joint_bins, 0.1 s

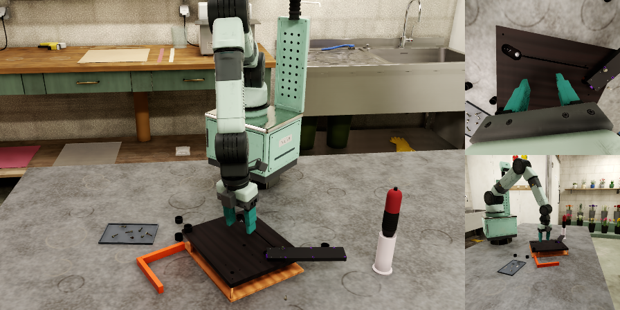R joints -29 50 7 105 0 30 32, 365 237 87, -13 2 -99, -2 100 2, 54. Camera 1141 840 712, -71 -58 -40, -63 78 0

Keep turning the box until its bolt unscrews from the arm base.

116 129 120 122 139 128 153 146
